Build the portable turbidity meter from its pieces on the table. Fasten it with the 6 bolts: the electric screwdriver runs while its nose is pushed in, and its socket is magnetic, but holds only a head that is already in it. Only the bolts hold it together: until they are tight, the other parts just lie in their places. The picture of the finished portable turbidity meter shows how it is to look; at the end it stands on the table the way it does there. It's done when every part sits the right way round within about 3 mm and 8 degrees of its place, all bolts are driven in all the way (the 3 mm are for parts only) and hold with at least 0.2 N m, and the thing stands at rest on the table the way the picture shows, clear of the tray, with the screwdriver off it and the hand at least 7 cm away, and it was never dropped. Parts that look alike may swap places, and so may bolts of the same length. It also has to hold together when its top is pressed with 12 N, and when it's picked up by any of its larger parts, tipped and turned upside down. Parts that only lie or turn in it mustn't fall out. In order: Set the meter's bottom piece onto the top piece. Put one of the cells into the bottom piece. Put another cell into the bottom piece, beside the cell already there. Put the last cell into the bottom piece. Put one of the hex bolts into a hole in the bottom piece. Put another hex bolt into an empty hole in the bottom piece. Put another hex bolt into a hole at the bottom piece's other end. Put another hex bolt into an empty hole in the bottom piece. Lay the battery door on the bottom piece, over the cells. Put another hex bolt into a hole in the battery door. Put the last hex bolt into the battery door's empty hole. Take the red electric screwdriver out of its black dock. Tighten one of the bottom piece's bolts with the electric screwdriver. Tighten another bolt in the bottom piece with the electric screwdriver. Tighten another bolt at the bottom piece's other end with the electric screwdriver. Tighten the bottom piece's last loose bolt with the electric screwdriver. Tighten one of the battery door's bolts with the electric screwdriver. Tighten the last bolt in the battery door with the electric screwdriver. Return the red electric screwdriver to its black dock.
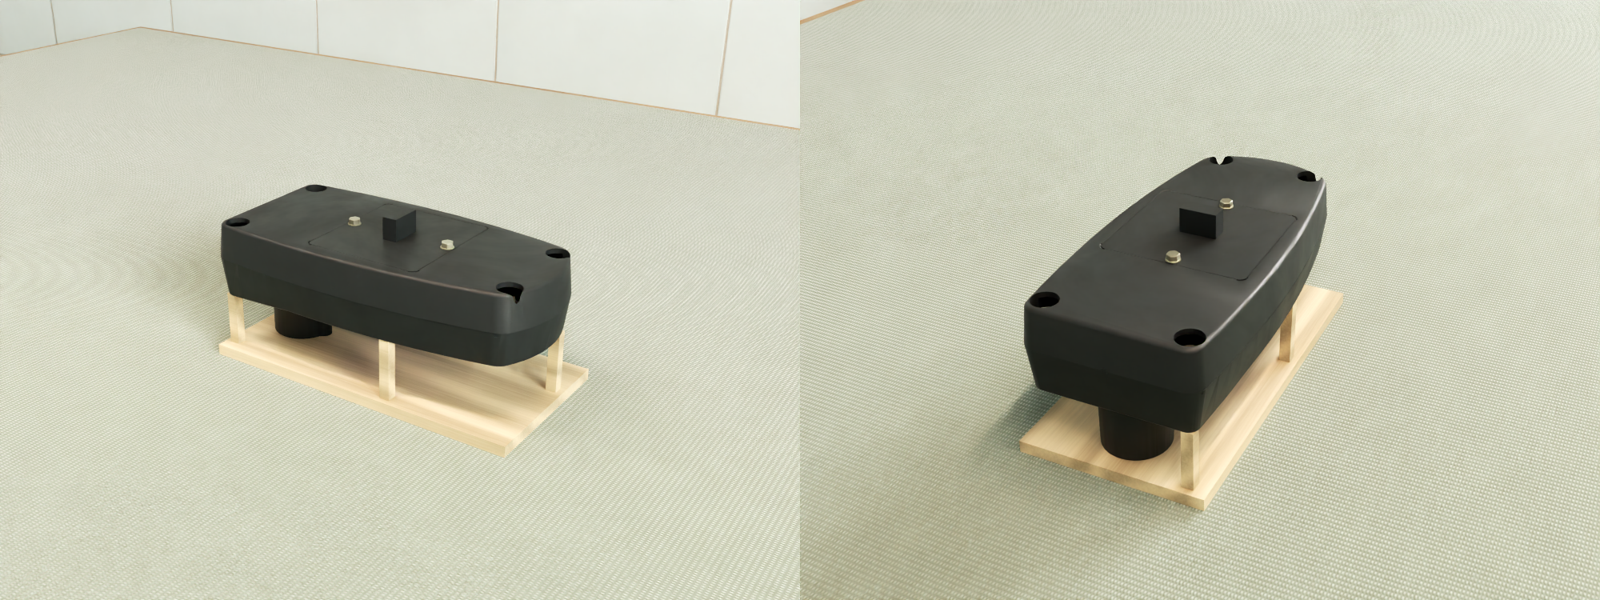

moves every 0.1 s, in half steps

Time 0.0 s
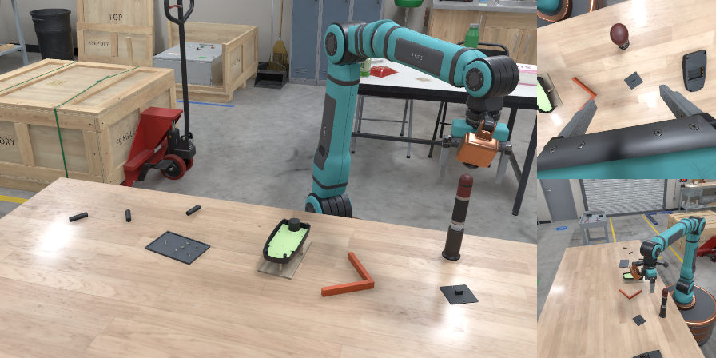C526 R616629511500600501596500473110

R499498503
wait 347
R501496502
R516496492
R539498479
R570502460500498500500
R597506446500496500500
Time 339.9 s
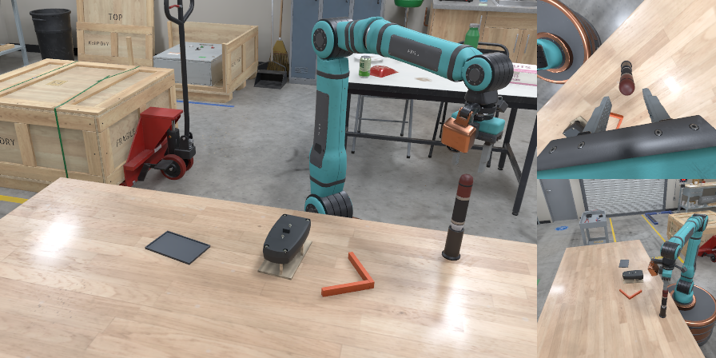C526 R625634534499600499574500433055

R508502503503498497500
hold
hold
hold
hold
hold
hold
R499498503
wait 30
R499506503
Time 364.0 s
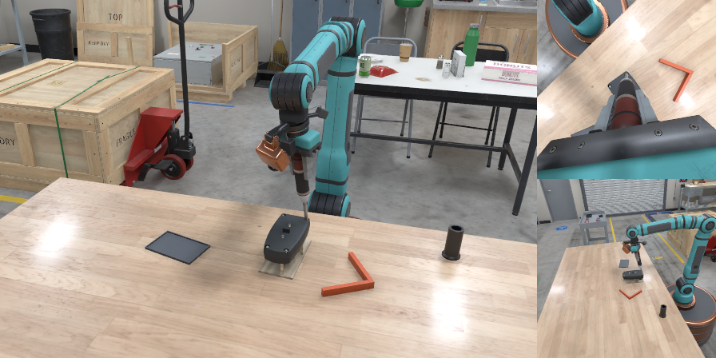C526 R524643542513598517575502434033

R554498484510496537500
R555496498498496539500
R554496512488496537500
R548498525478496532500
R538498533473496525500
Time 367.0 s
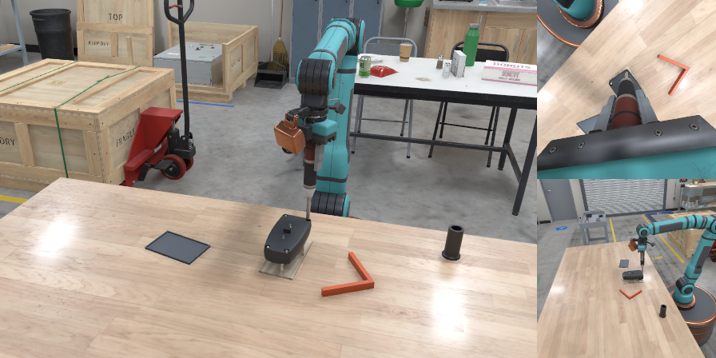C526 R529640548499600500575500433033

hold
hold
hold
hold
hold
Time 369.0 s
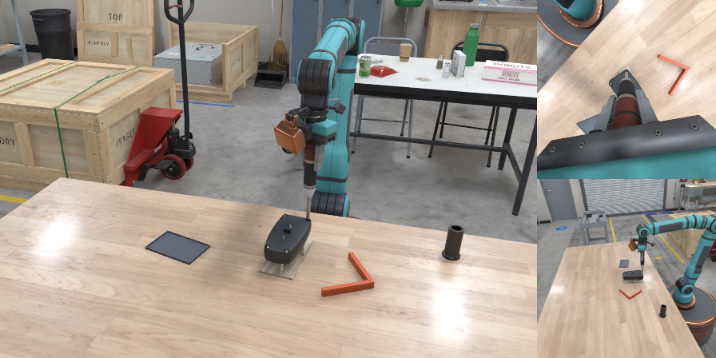C526 R529640548499600500575500433033

hold
hold
hold
hold
hold
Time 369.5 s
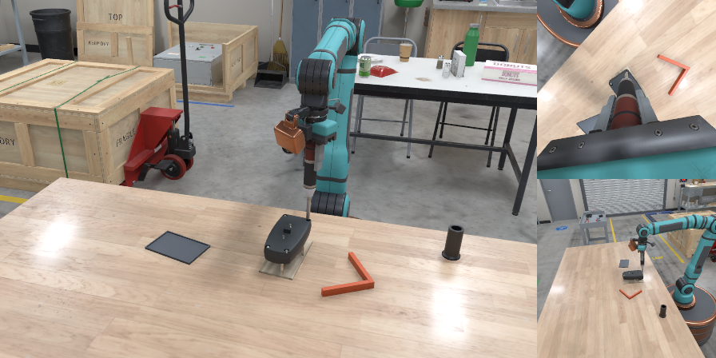C526 R529640548499600500575500433033

hold
hold
hold
hold
hold
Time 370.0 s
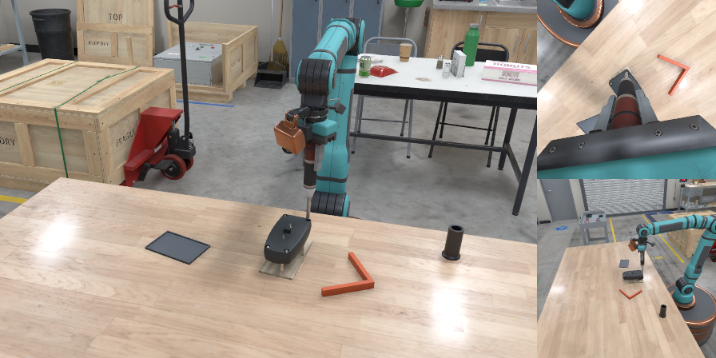C526 R529640548499600500575500433033

hold
hold
hold
hold
hold
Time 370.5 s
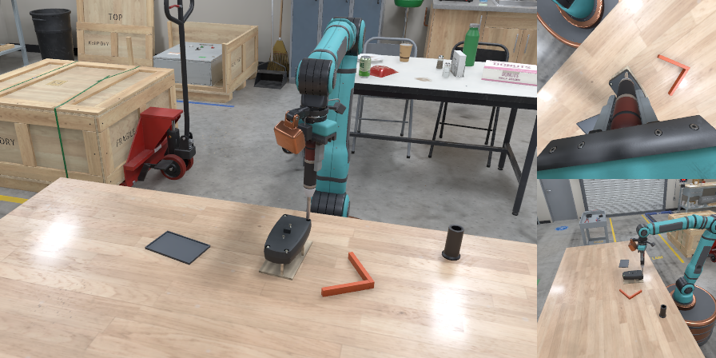C526 R529640548499600500575500433033

hold
hold
hold
hold
hold
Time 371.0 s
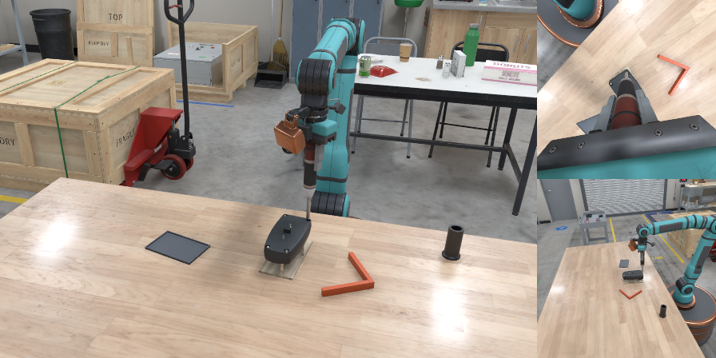C526 R529640548499600500575500433033

hold
hold
hold
hold
hold
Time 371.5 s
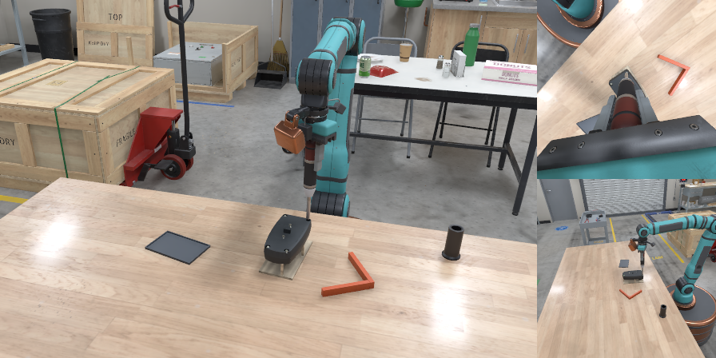C526 R529640548499600500575500433033

hold
hold
hold
hold
hold
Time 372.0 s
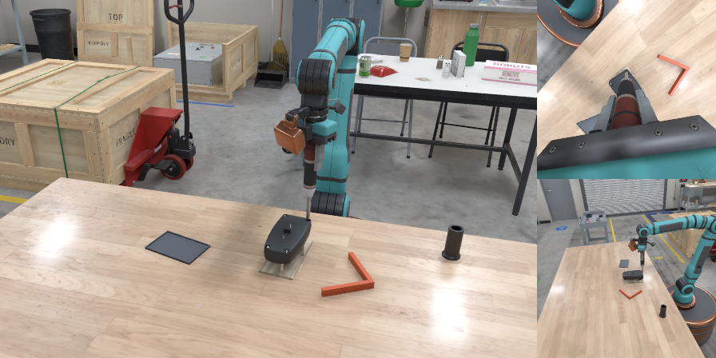C526 R529640548499600500575500433033

hold
hold
hold
hold
hold
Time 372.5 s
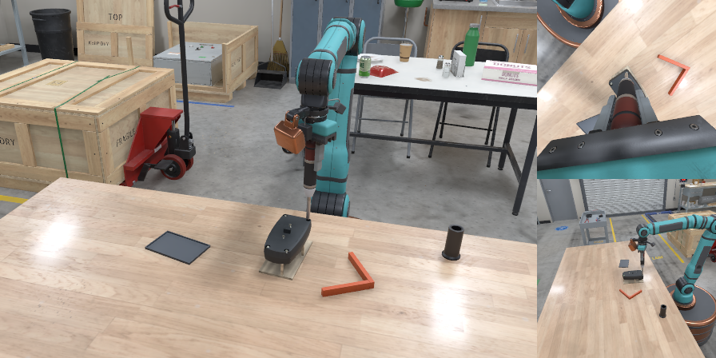C526 R529640548499600500575500433033

hold
hold
hold
hold
hold
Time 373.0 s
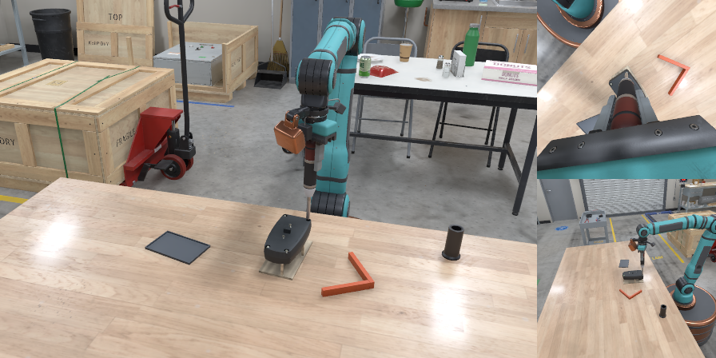C526 R529640548499600500575500433033

hold
hold
hold
hold
hold
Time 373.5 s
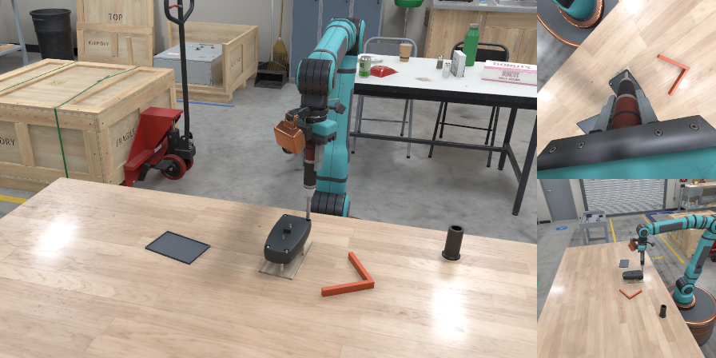C526 R529640548499600500575500433033

hold
hold
hold
hold
hold
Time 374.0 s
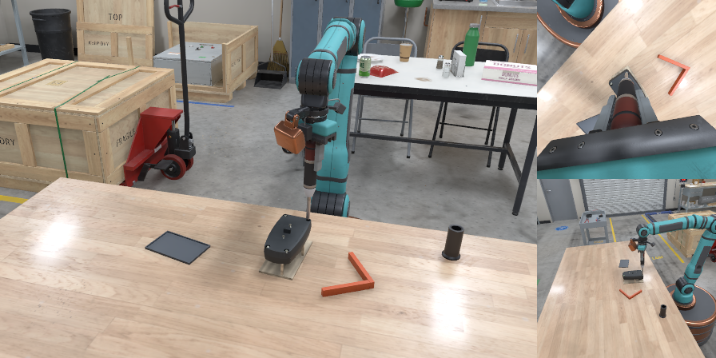C526 R529640548499600500575500433033

hold
hold
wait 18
R493482505
R485466506
R460458513499500498500
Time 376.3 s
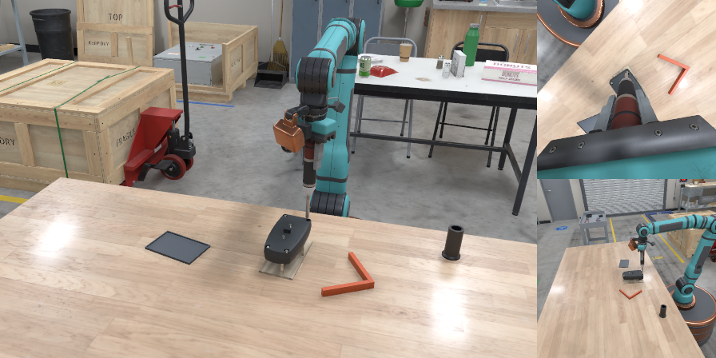C526 R529639548500600500575500433033

R431462522
R418476525
R419494524
R441506518
R462516512
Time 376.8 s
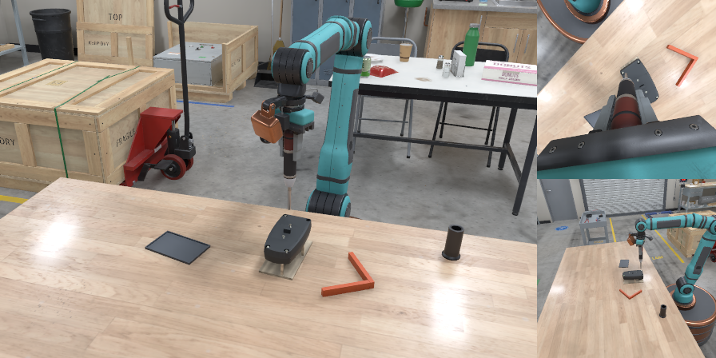C526 R515635551501600499575499433033

R481516507
hold
hold
R499498503
hold
hold
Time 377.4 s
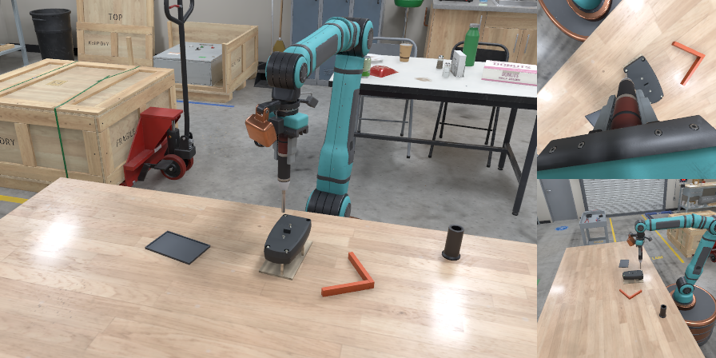C526 R513638552500600500575499433033

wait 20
R503498503
R506500504
R509504507
R509506507
R507508508
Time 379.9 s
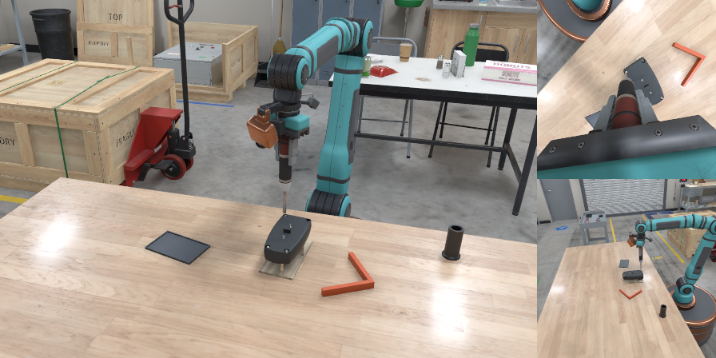C526 R514639553500600500575499433033

R507508506
R504508505
R503506503
R501504502
R501502502
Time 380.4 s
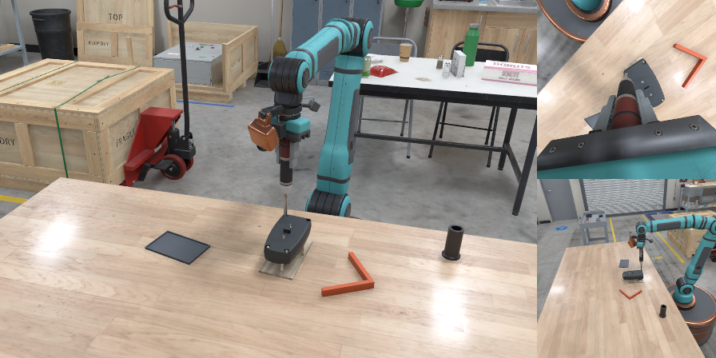C526 R514641553500600500575499433033

R501500502
R501500502
R501500502
R501502502
R501502502
R501504502
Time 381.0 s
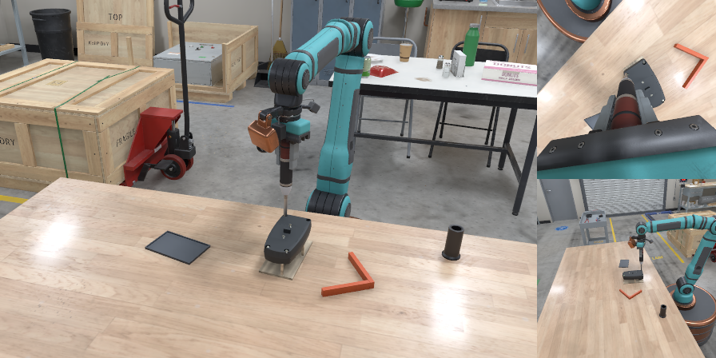C526 R514642553500600500575500433033

R501506502
R501508502
R501508502
R501508502
R501508502
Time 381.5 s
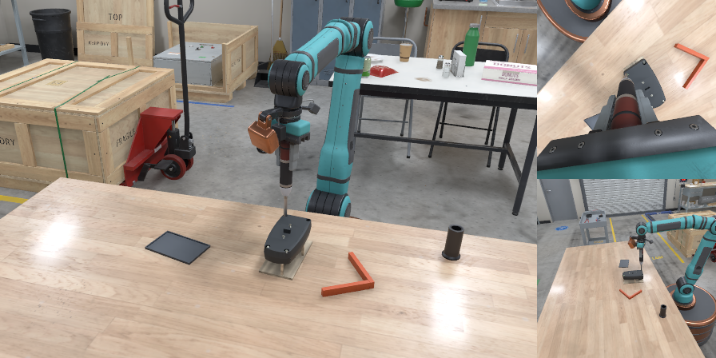C526 R514643553500600500575500433033

hold
R500508500
hold
R501508502
R501508502500500500500
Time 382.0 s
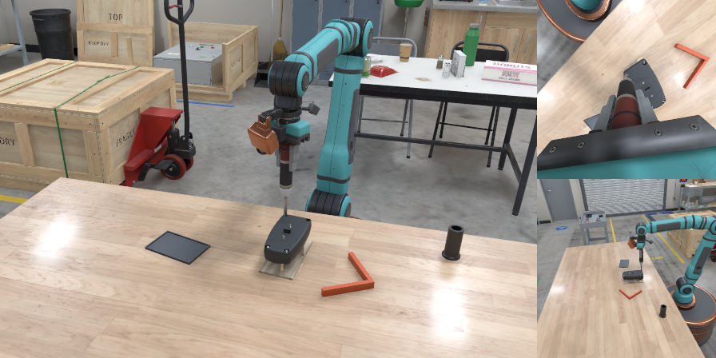C526 R514643553500600500575500433033

hold
R501508502
R501510502
hold
R501510502
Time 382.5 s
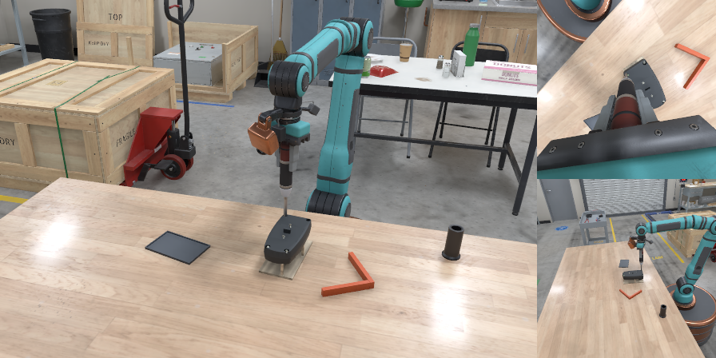C526 R514643553500600500575500434033

hold
R501512502
hold
R501512502
hold
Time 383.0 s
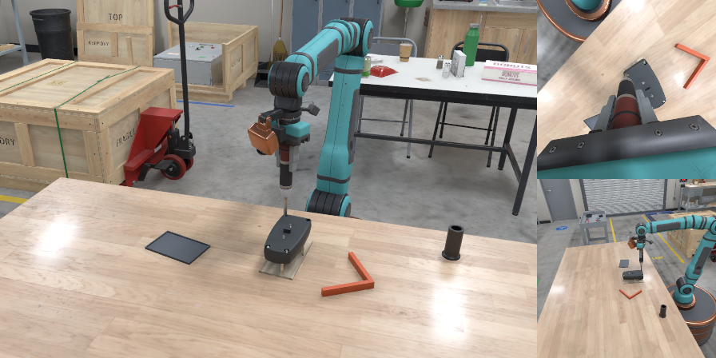C526 R514643553500600500575500434033

R501512502
R501514502
hold
R501514502
hold
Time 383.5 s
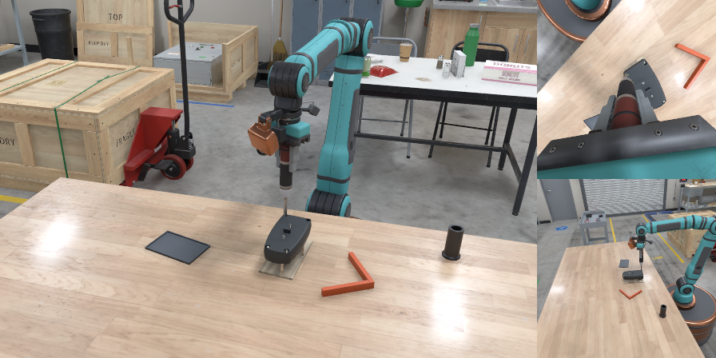C526 R514644553500600500575500434033

R501514502
hold
hold
hold
hold
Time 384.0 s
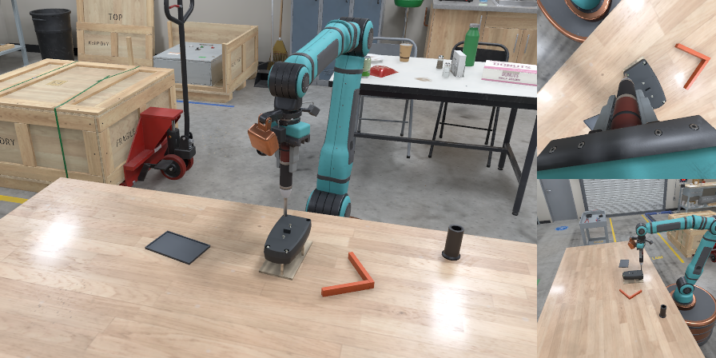C526 R514644553500600500575500434033

hold
hold
hold
hold
hold
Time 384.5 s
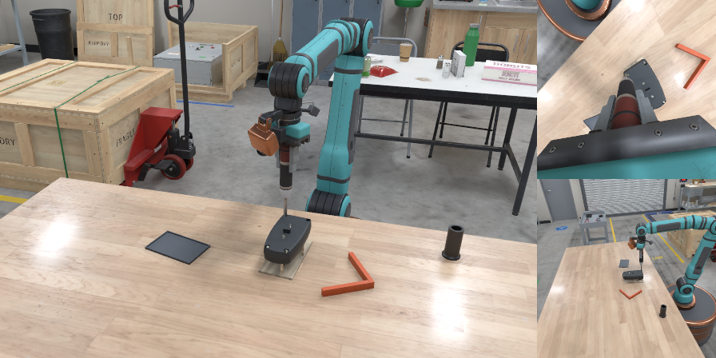C526 R514644553500600500575500434033

hold
hold
hold
hold
hold
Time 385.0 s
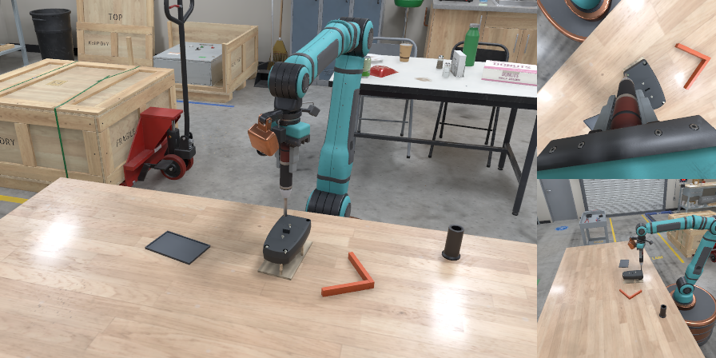C526 R514644553500600500575500434033

hold
R498508505499500498500
R492500514491502493500
R485494523484502487500
R474492527481502479500
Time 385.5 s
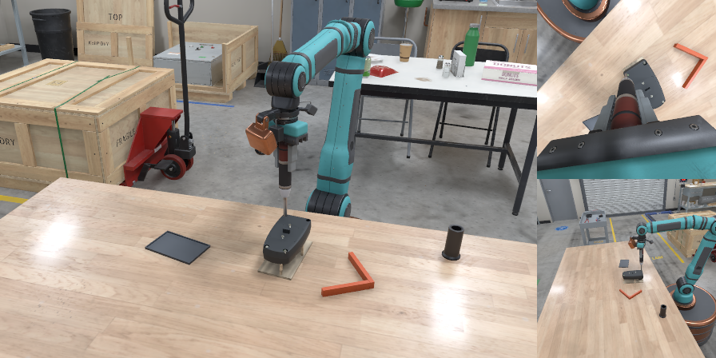C526 R513644555503600496574495433033

R467492521484500476500
R466496511494498474500
R467496498506498476500
R476496477517498483500
R488494462528498489500
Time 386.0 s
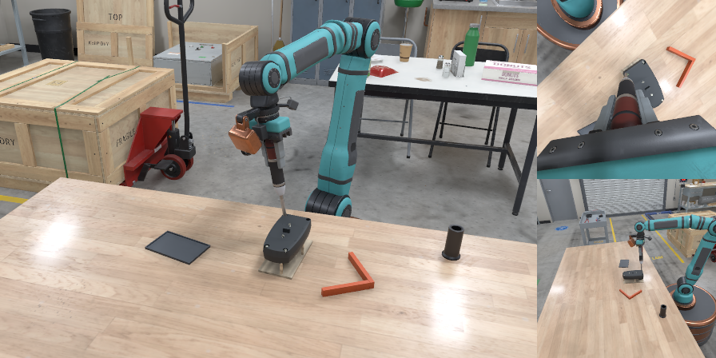C526 R507643556519598495573482434033

R501494452534498500500
R516494451534496511500
R530494456529496521500
R541496463523496527500
R548496473515498533500
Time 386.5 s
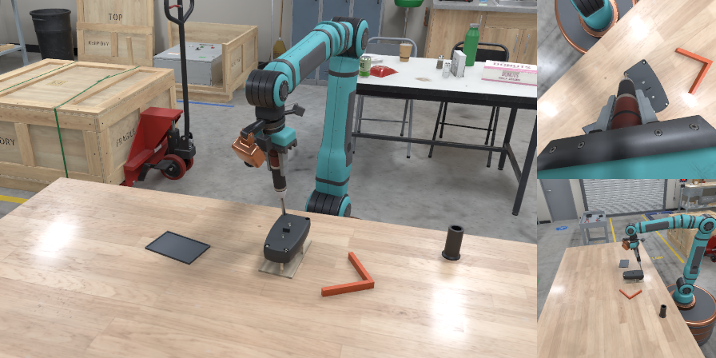C526 R510643547511598518575504434033

R553496486505498536500
R556496500495498538500
R554496513486496535500
R547496527478496532500
R537496535473496523500
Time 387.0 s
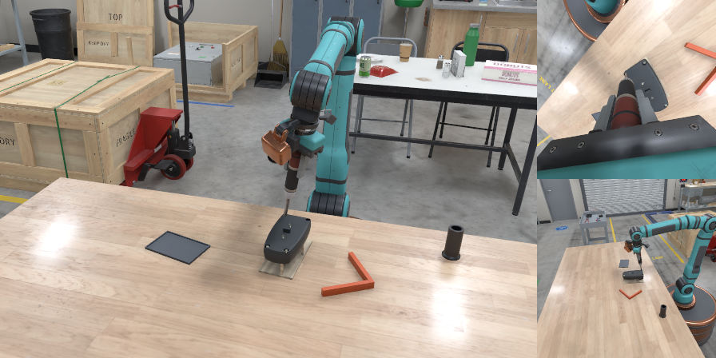C526 R519643547486597517573522435033

R518494536472498511500
R501492530476498499500
R488488519485498489500
R479488512491500482500
R473486508495500481500
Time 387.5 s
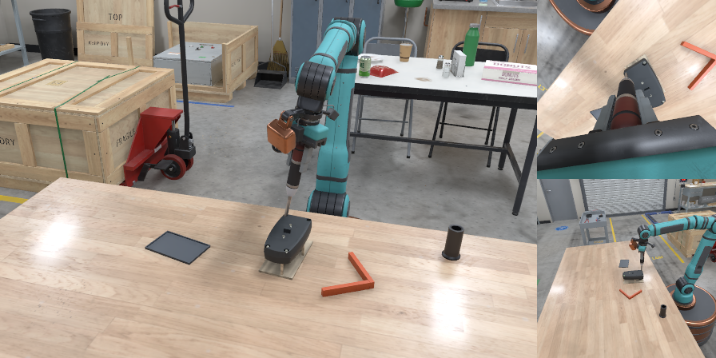C526 R520642552486599503574513433033

R471484509494500479500
R471482509495500481500
R475482507495500482500
hold
hold
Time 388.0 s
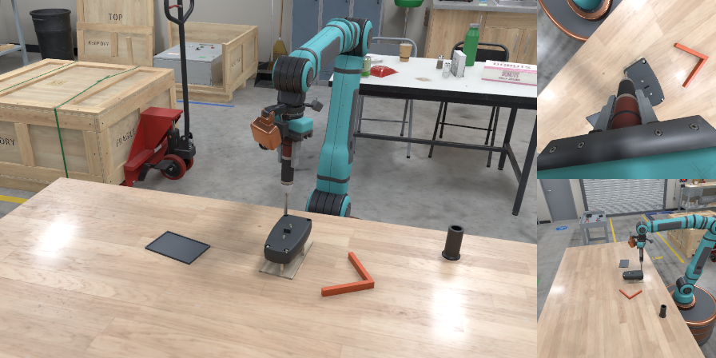C526 R515640553499600500574501433033

R497494503
hold
hold
hold
hold
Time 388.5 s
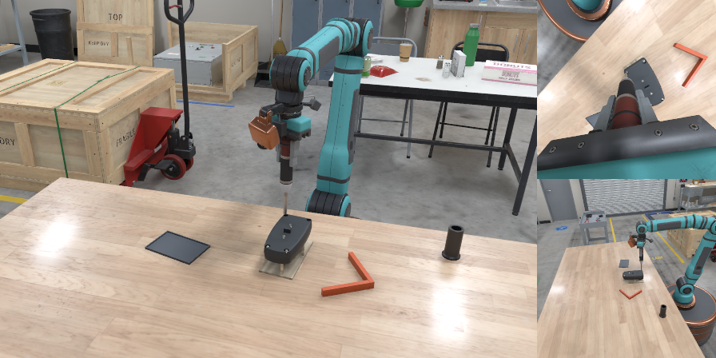C526 R514640553499600500574500433033

hold
hold
hold
hold
hold
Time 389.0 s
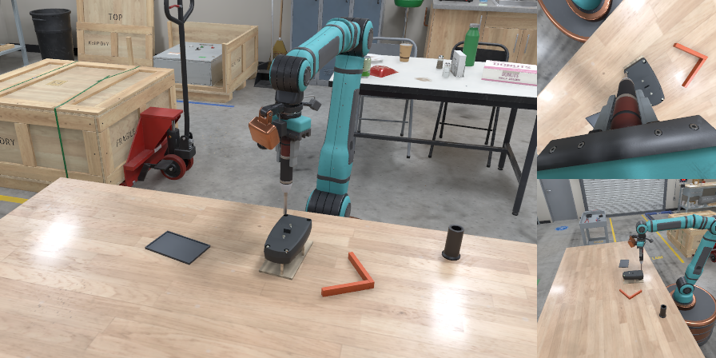C526 R514640553499600500574500433033

hold
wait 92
R499484496
R496464489
R486450463
R474444431
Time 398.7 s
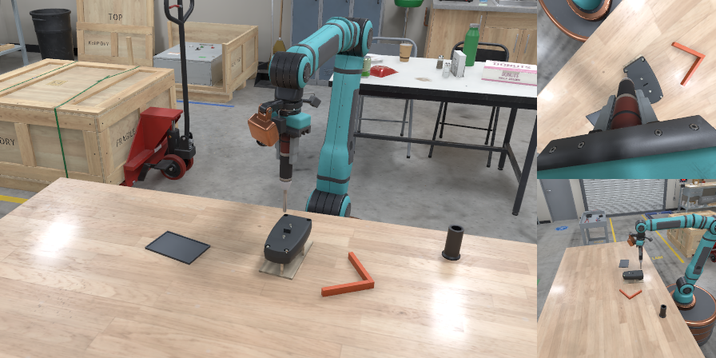C526 R514636551499600500574500433033

R461454399499500498500
R456468380
R451484373
R451496373
R456510384
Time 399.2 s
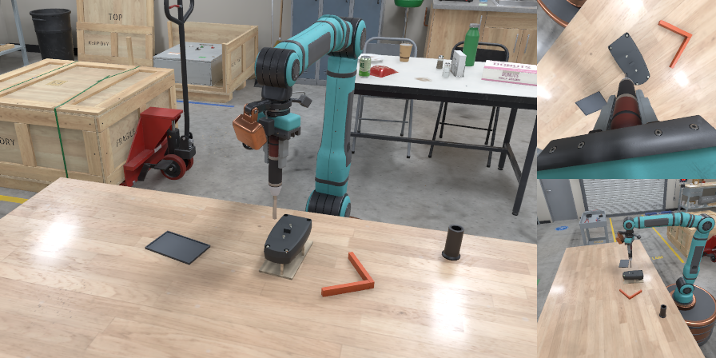C526 R505631529500600500574500433033

R465520404
R477526434
R485528461
R493522481
hold
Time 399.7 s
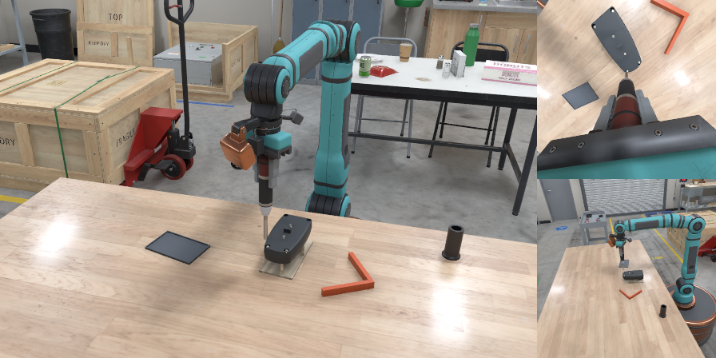C526 R500636515500600500574500433033

hold
hold
hold
hold
hold
R501496502
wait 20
R503498503
R505502502
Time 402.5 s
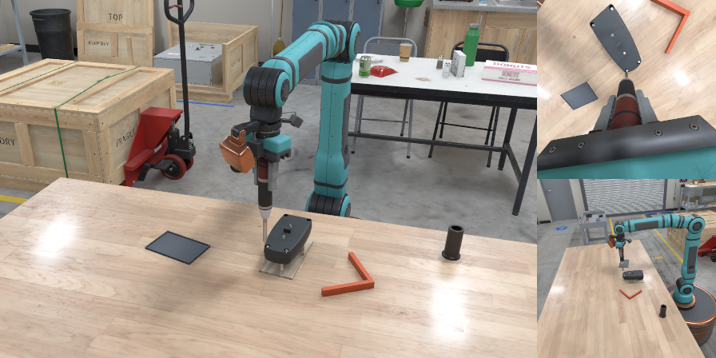C526 R500637515500600500574500433033

R508506503
R510508505
R510508505
R508508505
R506506504
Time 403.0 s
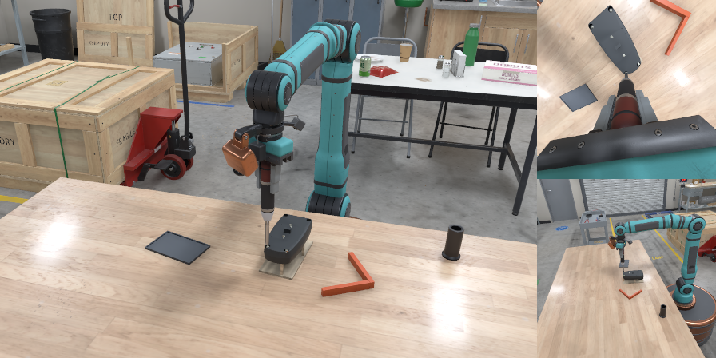C526 R502640516500600499574500433033

R504506505
R503504503
R501504504
R501502502
R501500504
